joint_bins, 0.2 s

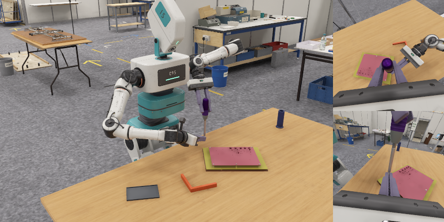R joints 43 45 -57 95 -58 57 -76, 430 -28 115, -8 92 -39, 100 9 0, 2. L joints 118 22 -97 122 -102 72 -97, 436 -18 278, 54 -23 -81, -39 -92 0, 32. Torso joints 332. Base. Camera 1537 -1152 925, -72 57 -38, 63 78 -2

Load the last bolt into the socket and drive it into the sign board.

128 128 128 128 128 128 129 0 139 94 124 108 140 161 195 1 127 128 128 128
